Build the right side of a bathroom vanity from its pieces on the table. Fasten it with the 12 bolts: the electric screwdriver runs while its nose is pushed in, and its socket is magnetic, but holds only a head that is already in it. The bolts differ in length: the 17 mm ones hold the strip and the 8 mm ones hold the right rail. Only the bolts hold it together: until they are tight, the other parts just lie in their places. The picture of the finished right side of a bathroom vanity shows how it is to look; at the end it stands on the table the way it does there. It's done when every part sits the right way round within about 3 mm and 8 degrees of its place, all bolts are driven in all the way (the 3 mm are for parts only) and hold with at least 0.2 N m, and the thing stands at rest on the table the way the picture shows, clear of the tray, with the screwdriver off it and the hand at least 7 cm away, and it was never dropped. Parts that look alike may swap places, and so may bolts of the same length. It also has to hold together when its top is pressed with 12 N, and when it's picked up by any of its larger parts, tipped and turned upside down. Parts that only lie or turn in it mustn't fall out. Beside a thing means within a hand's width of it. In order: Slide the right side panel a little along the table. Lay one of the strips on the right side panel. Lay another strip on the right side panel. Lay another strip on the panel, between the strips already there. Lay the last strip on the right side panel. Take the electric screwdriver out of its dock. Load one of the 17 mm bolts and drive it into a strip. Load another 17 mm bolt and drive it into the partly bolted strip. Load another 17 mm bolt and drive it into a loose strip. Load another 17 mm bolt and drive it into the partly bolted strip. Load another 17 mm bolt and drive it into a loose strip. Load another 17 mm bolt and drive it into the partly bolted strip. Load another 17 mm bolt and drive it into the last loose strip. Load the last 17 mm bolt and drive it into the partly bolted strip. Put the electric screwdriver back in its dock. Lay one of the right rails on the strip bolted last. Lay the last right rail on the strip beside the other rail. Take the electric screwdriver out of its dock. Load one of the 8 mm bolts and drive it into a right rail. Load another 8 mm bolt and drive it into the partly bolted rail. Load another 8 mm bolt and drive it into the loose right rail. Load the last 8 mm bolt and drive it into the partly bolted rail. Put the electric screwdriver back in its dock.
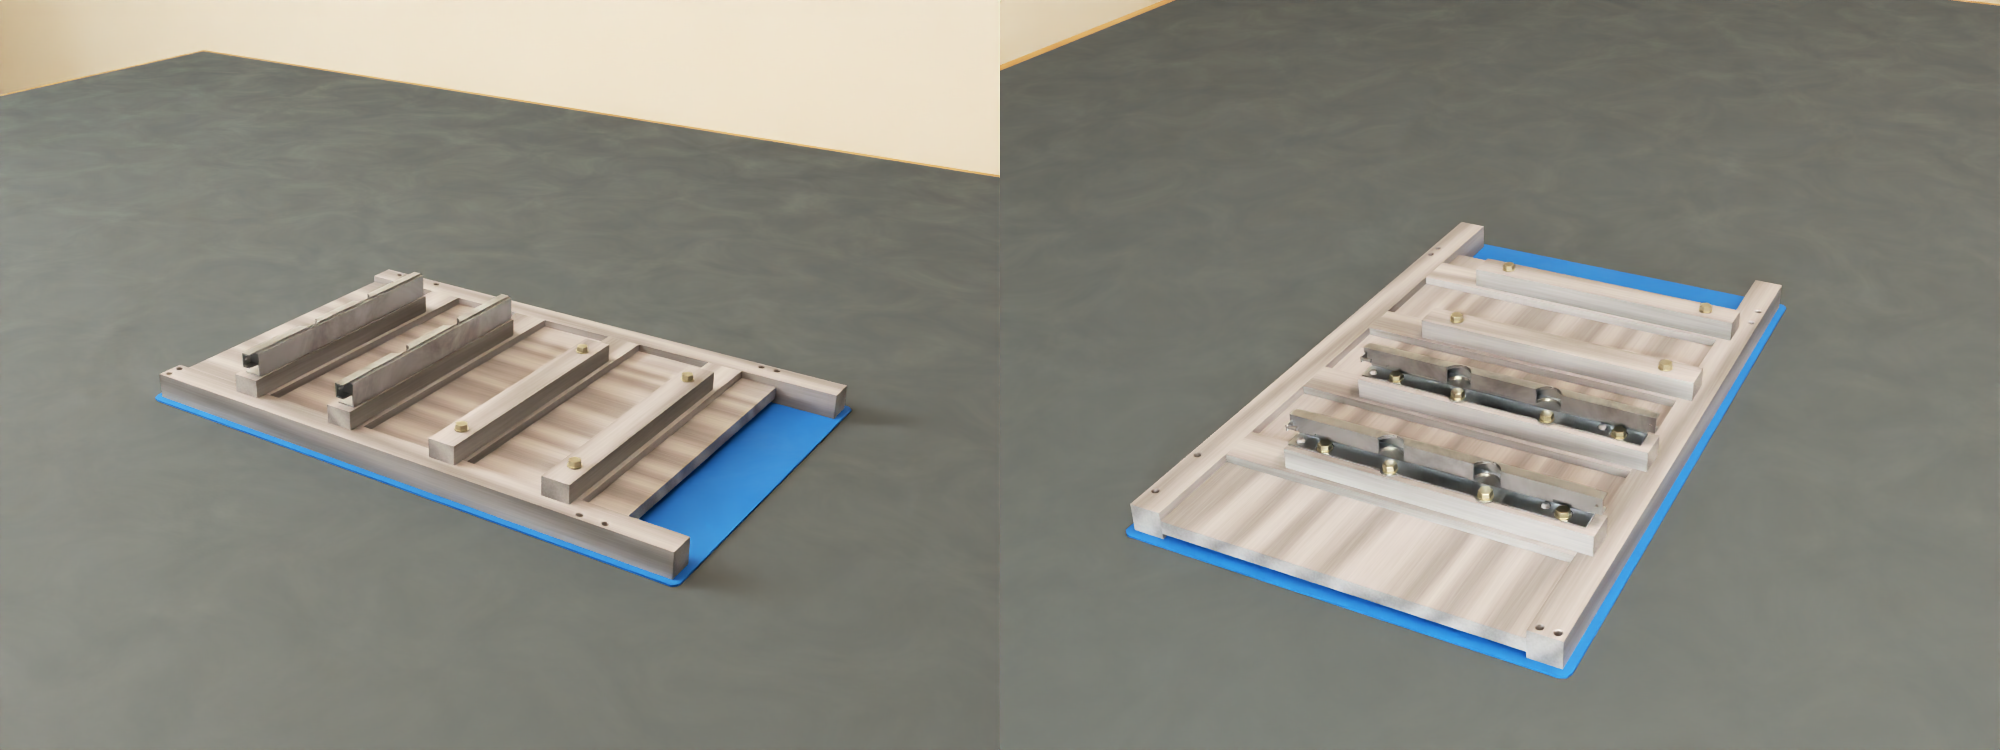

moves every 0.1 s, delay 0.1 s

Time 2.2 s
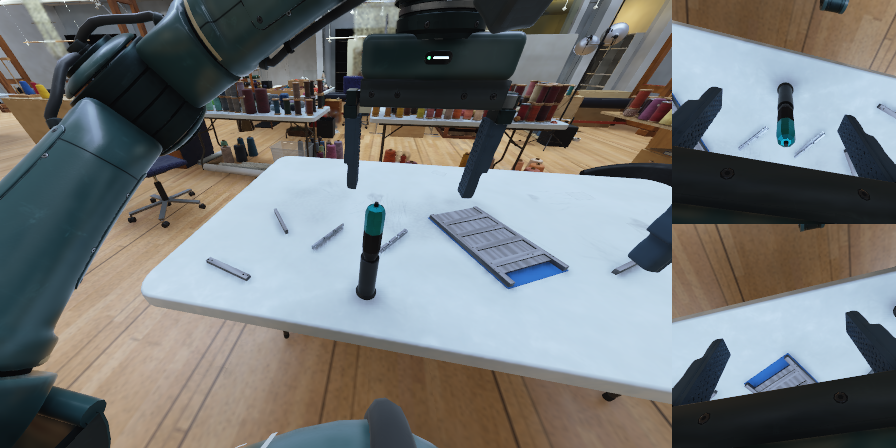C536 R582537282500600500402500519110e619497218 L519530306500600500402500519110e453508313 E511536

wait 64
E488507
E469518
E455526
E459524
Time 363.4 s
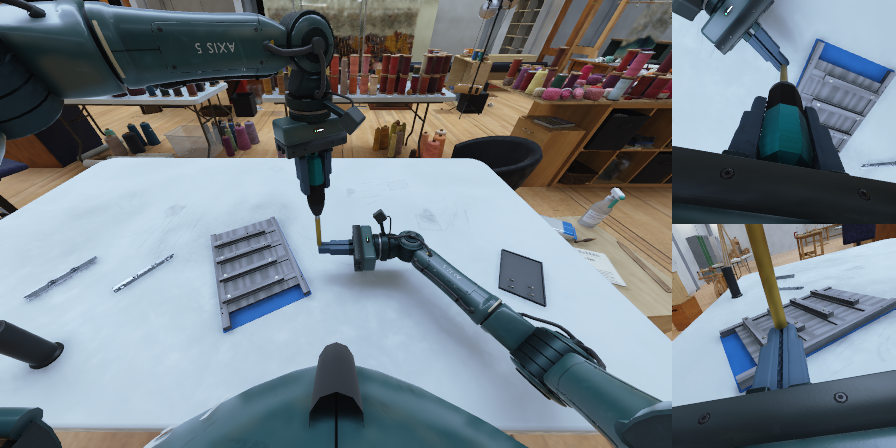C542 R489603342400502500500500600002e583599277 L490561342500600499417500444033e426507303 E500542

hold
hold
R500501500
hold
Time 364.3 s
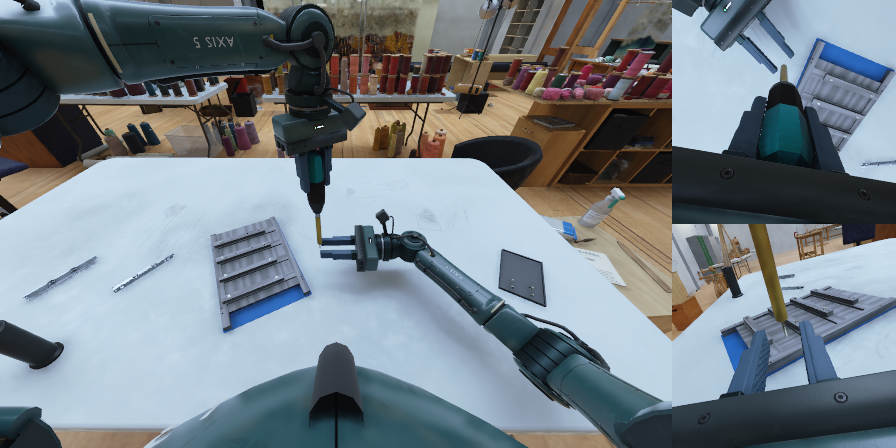C542 R491603342400502500500501600030e584599277 L490559342500600500417500444033e426506303 E500542

R533495501500500483500 L475483515
R538494500500499473500 L465489521
R539491499500499466500 L459495525
R538491499500500464500 L459500525
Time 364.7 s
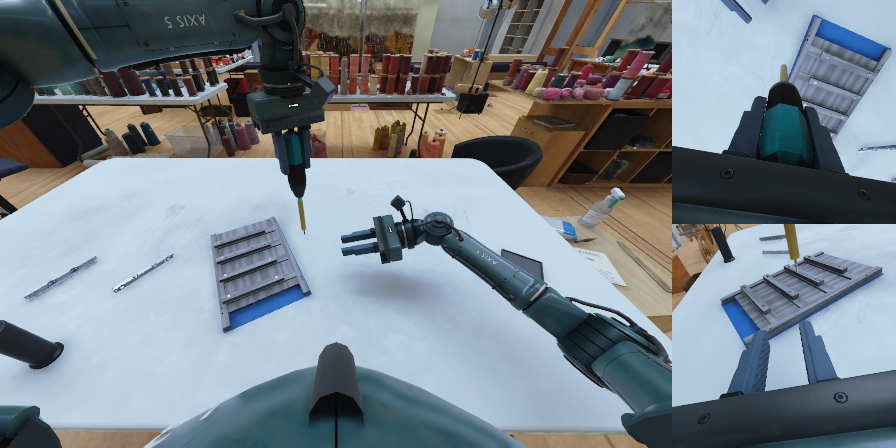C542 R508600341407537500500501600030e602583280 L476554351500600500417500444033e420507301 E500542

R536490500500500464500 L459503525
R536489500500500463500 L459505525
R534488500500500462500 L459508525e492507500
R534487500500500462500 L460510526
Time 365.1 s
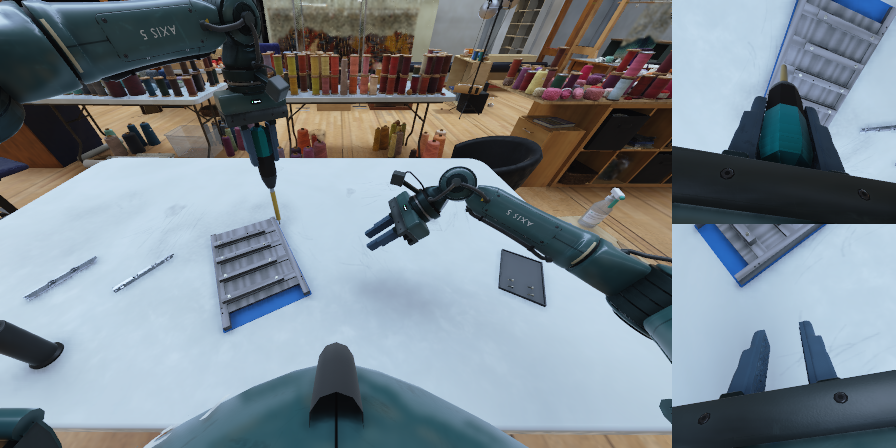C542 R521596341434575500500501600030e607569285 L461555360500600500417500444033e416510301 E500542

R533486500499500462500 L462514525
R533485500499500462500 L464519522
R528487500500500467500 L472521517
R520489499500499475500 L483520510
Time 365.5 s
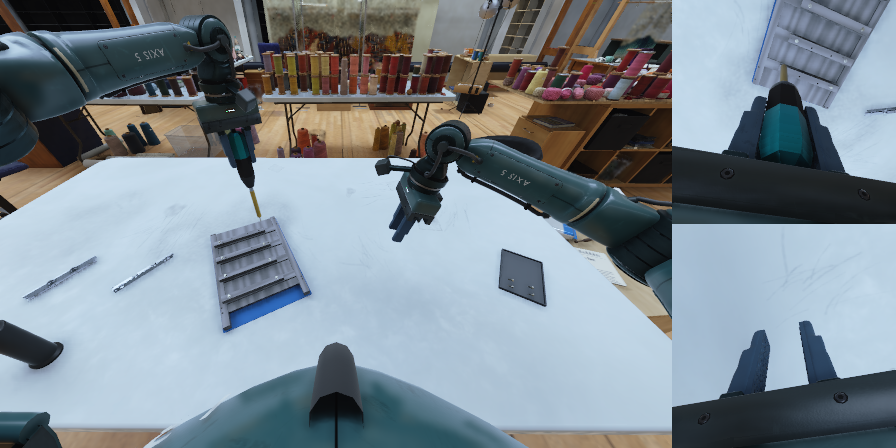C542 R535590341482598500501501600030e603553294 L445563370500600500417500444033e415514302 E500542

R511494499499499485500 L493515505
R504497500 L498510502
R501500500 L500506500
L501504500
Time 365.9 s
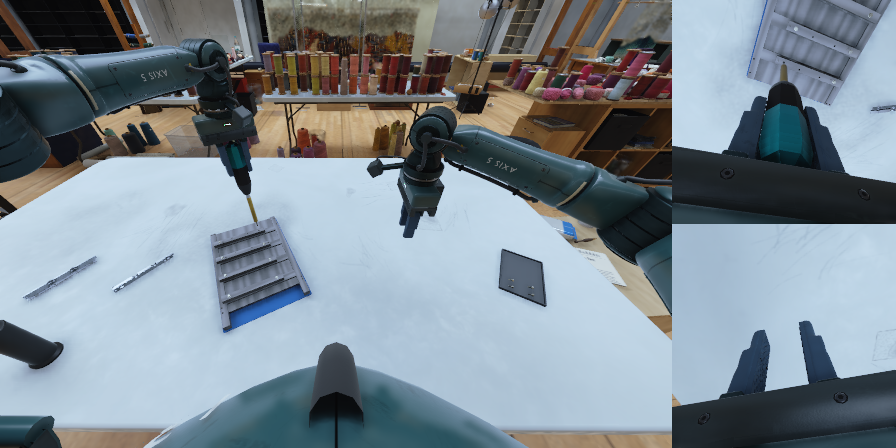C542 R539588341501600499501501600030e599547298 L442569372500600500417500444033e413518303 E500542

hold
hold
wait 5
L500499499
hold
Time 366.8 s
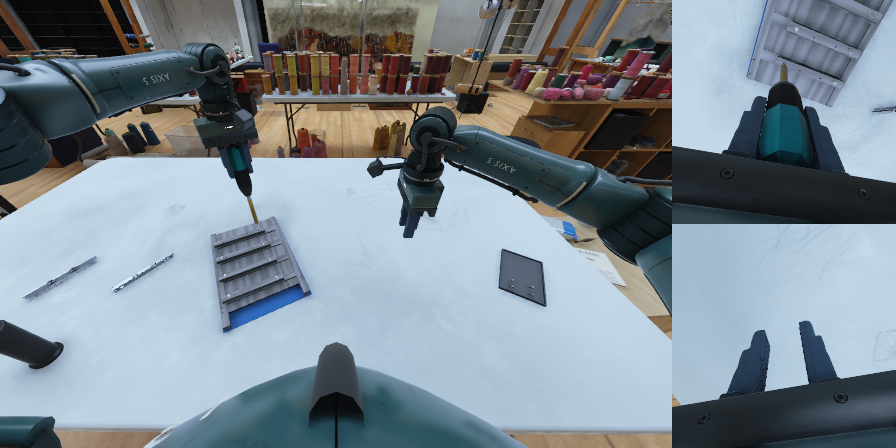C542 R539588341500600499501501600030e599547298 L443570373500600500417500444033e413519303 E500542

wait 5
L500499500
L500501500
L500504500
L500505500
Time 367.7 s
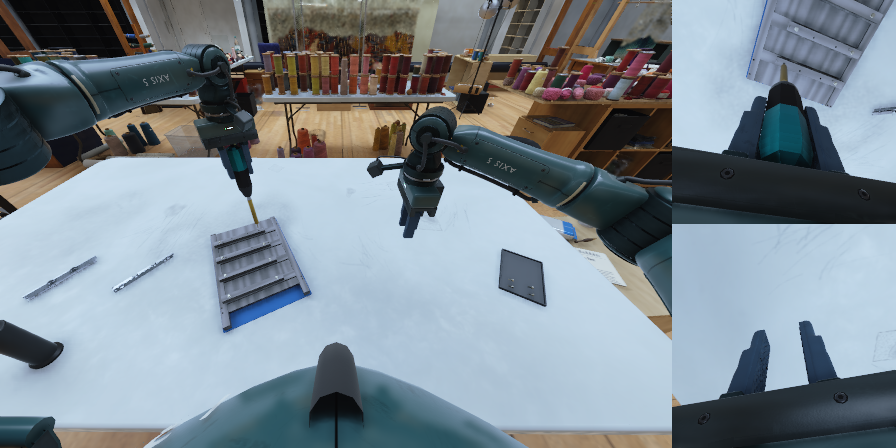C542 R539588341500600499501501600030e599547298 L442571372500600500417500444033e413519303 E500542

L500504500
L500503500
L500503500
L500503500
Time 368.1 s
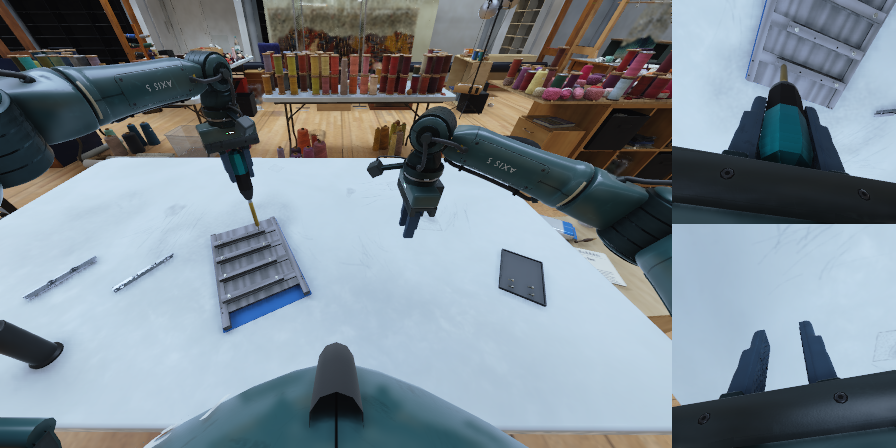C542 R539588341500600499501501600030e599547298 L442573373500600500417500444033e413520304 E500542

L500503500
L500503499
L500503499
L499502500
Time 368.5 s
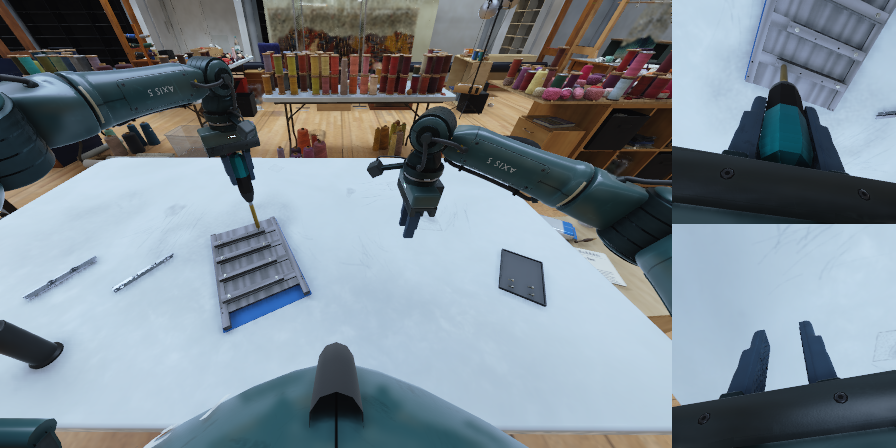C542 R539588341500600499501501600030e599547298 L442575372500600500417500444033e412521304 E500542

L500501500
hold
hold
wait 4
L500500500
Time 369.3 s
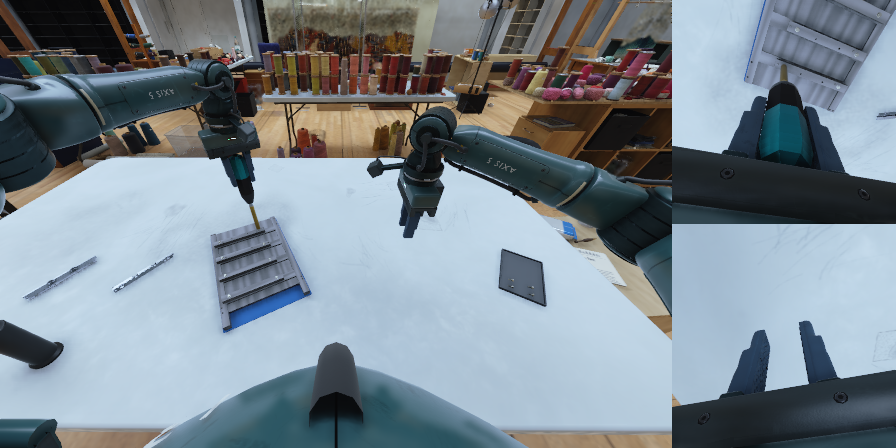C542 R539588341500600499501501600030e599547298 L442576373500600500417500444033e412522304 E500542

L500502500
L500504500
L500505500
L500505500
L500505500
hold
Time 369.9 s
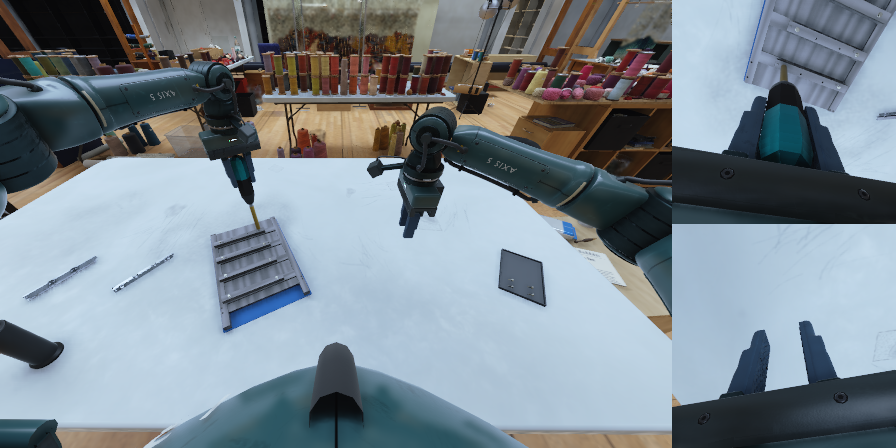C542 R539588341500600499501501600030e599547299 L442576373500600500417500444033e412522304 E500542

hold
hold
hold
hold
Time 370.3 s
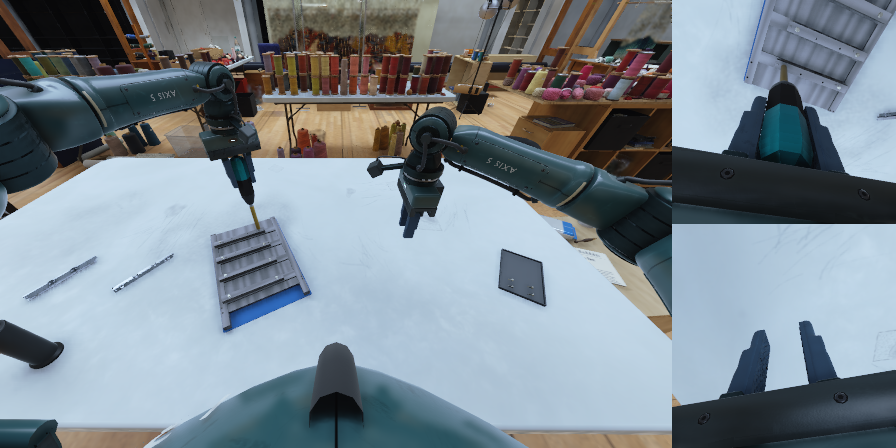C542 R539588341500600499501501600030e599547299 L442576373500600500417500444033e412522304 E500542

hold
L500505500
hold
hold
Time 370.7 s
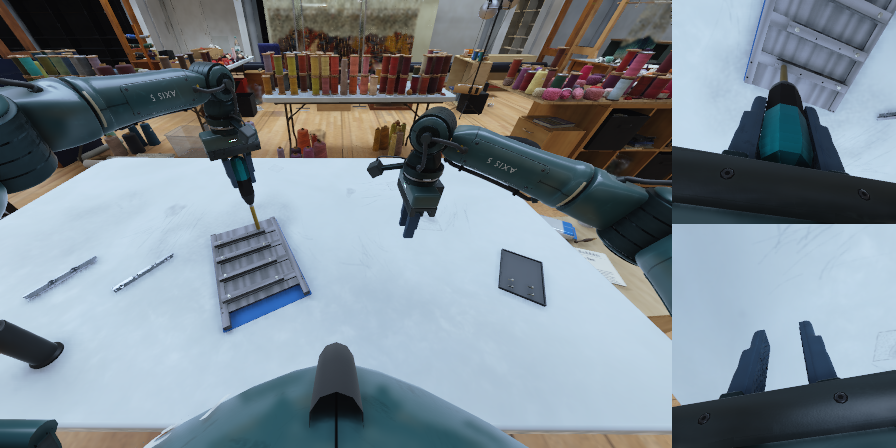C542 R539588341500600499501501600030e599547299 L442577373500600500417500444033e412522304 E500542

hold
hold
hold
hold
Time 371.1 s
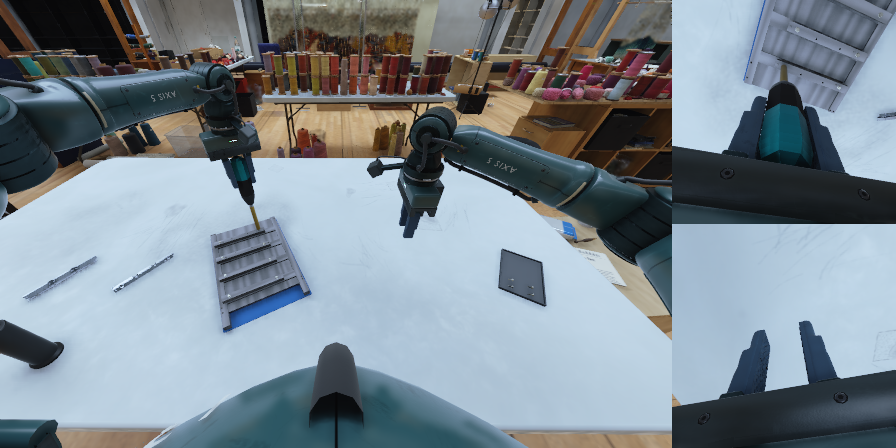C542 R539588341500600499501501600030e599547299 L442577373500600500417500444033e412522304 E500542

hold
L500505500
hold
hold
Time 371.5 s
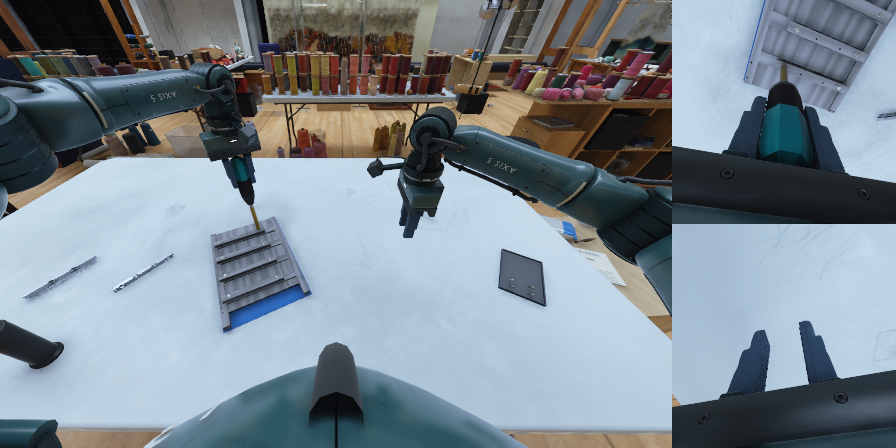C542 R539588341500600499501501600030e599547299 L442577373500600500417500444033e412522304 E500542

hold
hold
hold
hold
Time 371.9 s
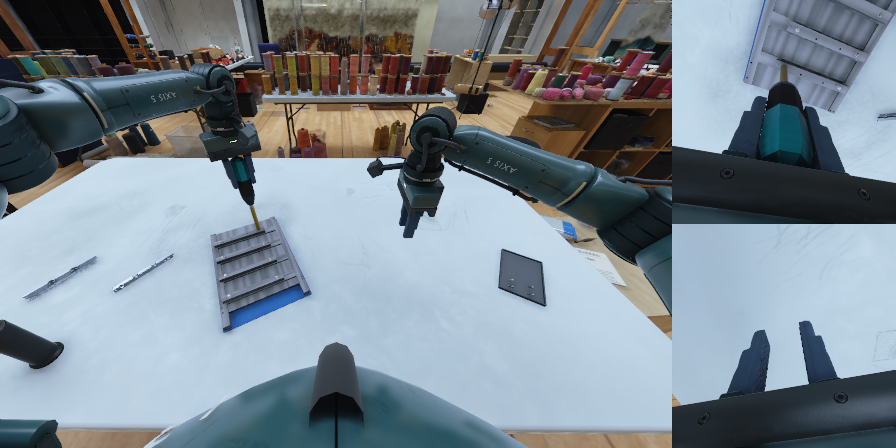C542 R539588341500600499501501600030e599547299 L442577373500600500417500444033e412522304 E500542

L500505500
hold
hold
hold
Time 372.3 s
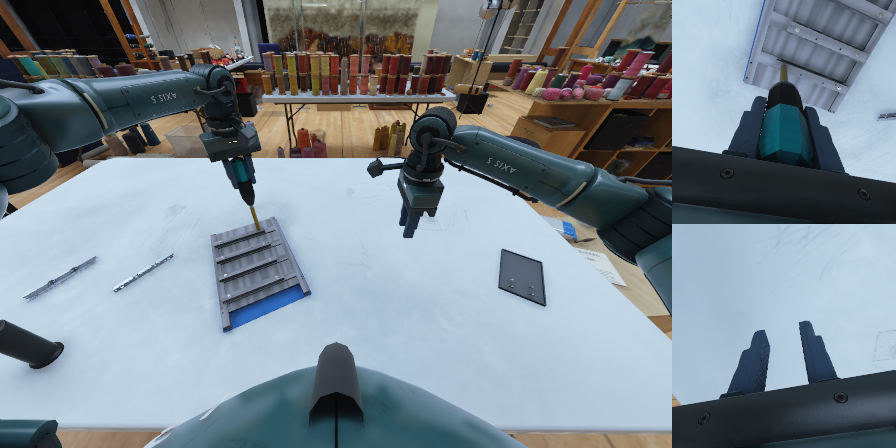C542 R539588341500600499501501600030e599547299 L442577373500600500417500444033e412522304 E500542

hold
hold
hold
hold
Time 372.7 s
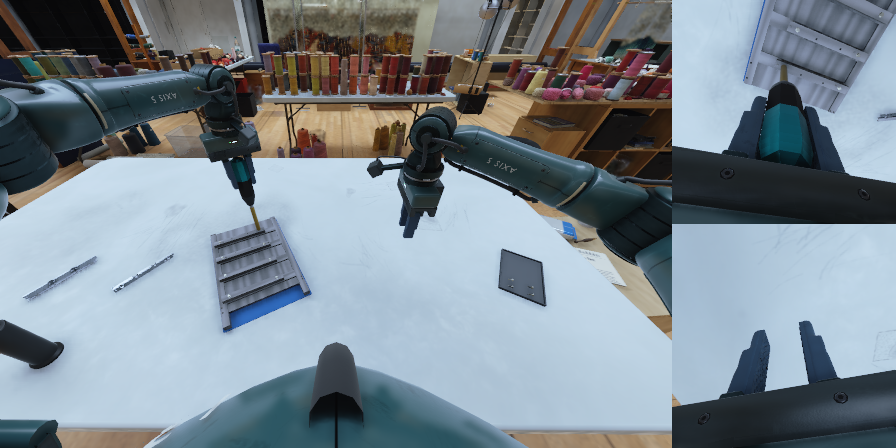C542 R539588341500600499501501600030e599547299 L442577373500600500417500444033e412522304 E500542

hold
L500505500
hold
hold
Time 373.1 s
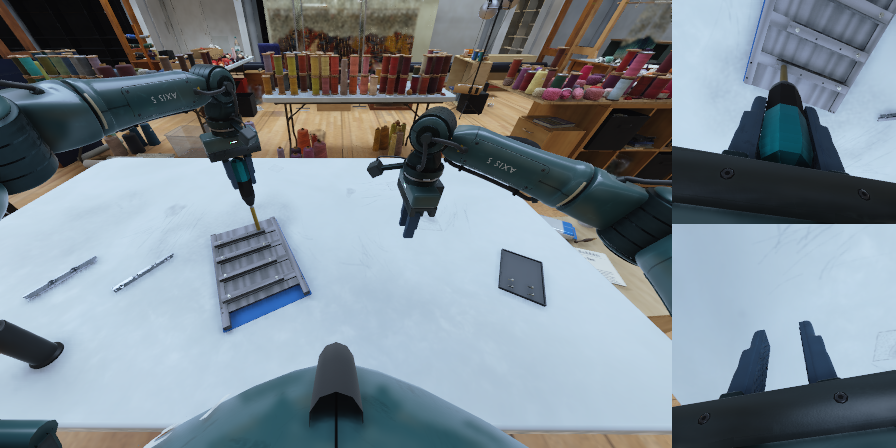C542 R539588341500600499501501600030e599547299 L442577373500600500417500444033e412522304 E500542

hold
hold
hold
L500505500
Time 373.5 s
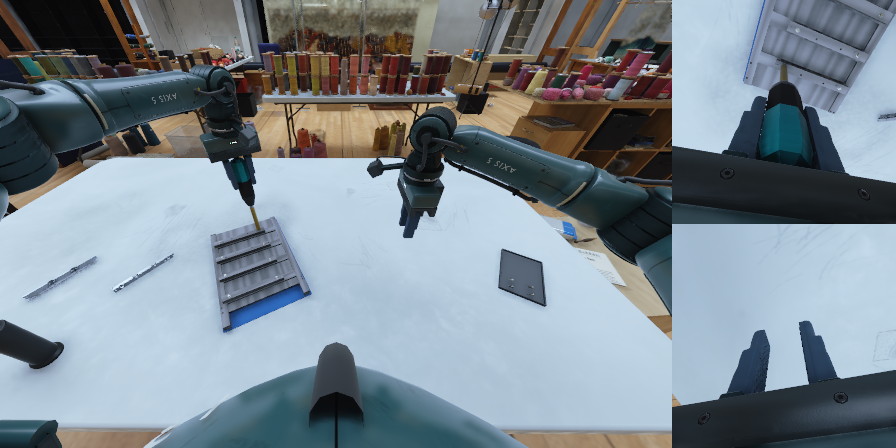C542 R539588341500600499501501600030e599547299 L442578373500600500417500444033e412522304 E500542

hold
hold
hold
hold
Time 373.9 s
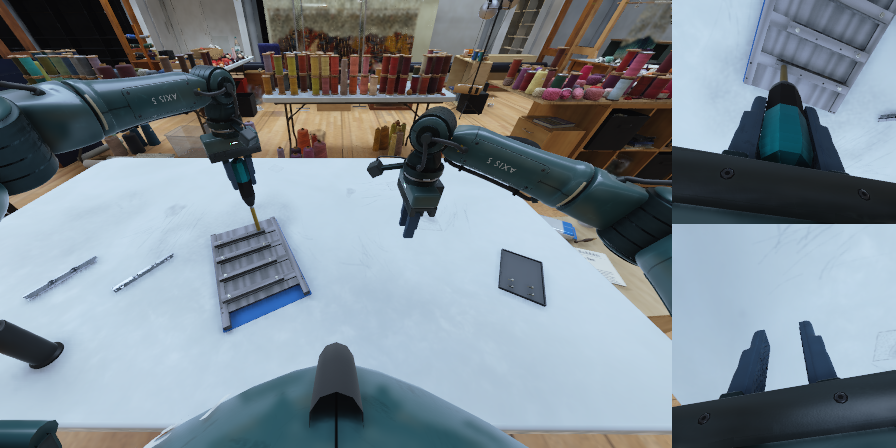C542 R539588341500600499501501600030e599547299 L442578373500600500417500444033e412523304 E500542

hold
L500505500
hold
hold
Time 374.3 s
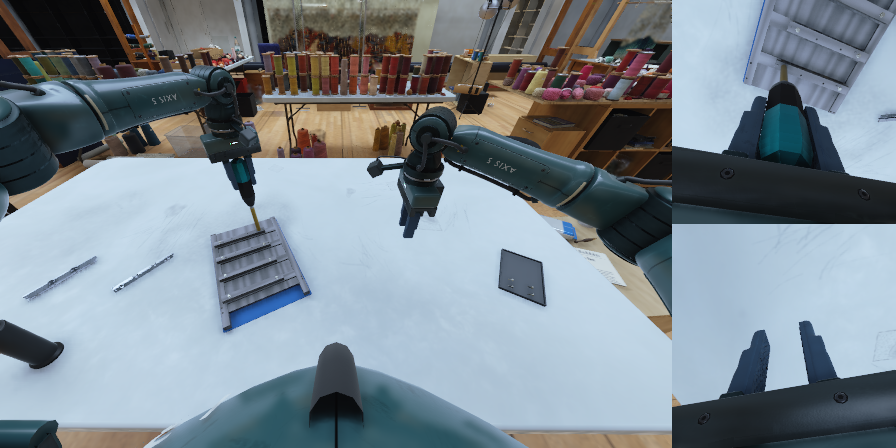C542 R539588341500600499501501600030e599547299 L442578373500600500417500444033e412523304 E500542

hold
hold
hold
hold
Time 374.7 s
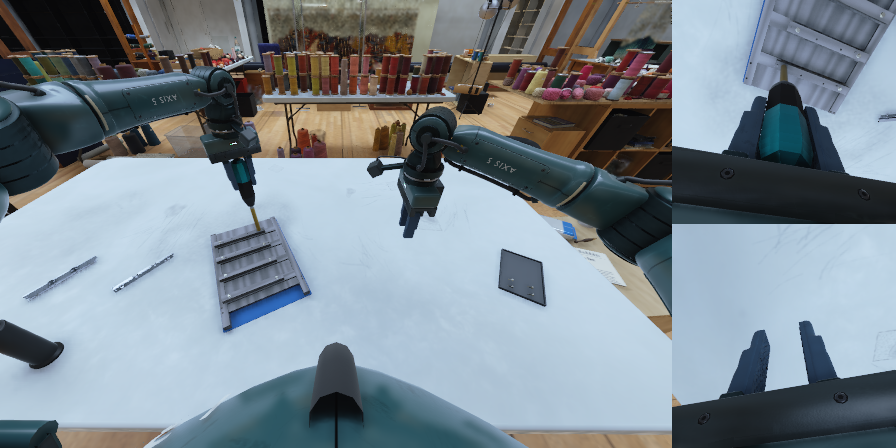C542 R539588341500600499501501600030e599547299 L442578373500600500417500444033e412523304 E500542

hold
hold
L500502500
L500499500
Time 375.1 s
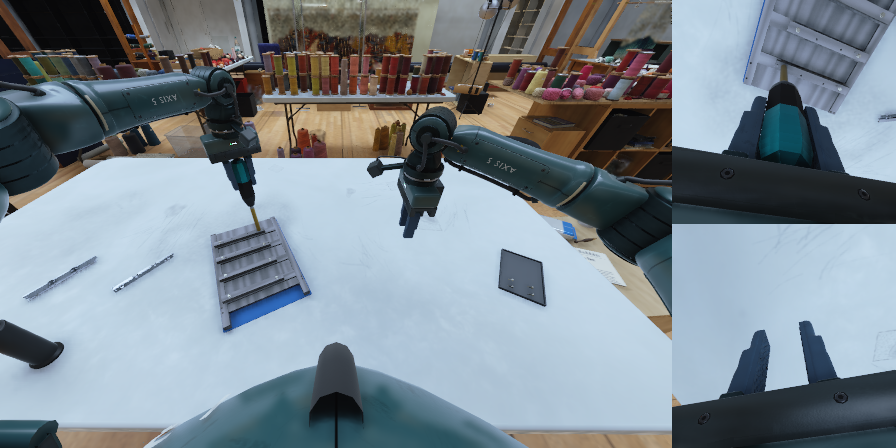C542 R539588341500600499501501600030e599547299 L442578373500600500417500444033e412523304 E500542

L500498500500498500500
L500498500500496500500
L500497500
L500496500
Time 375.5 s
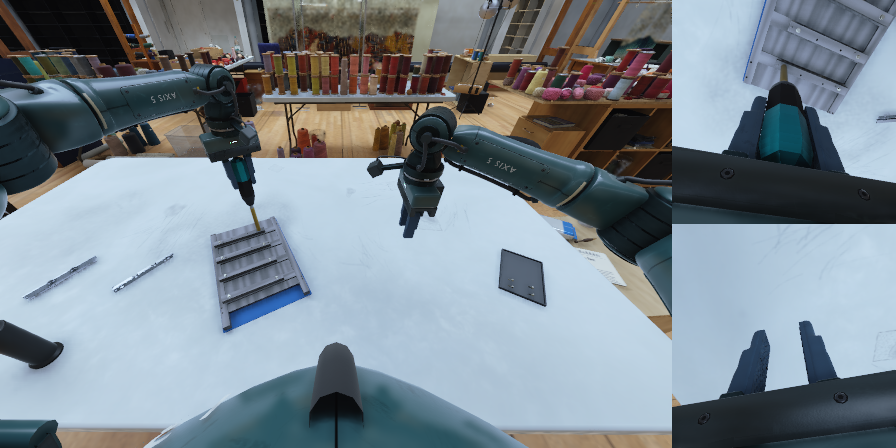C542 R539588341500600499501501600030e599547298 L442577372500600500419500442033e412522304 E500542

L500494500
L500493500
hold
hold
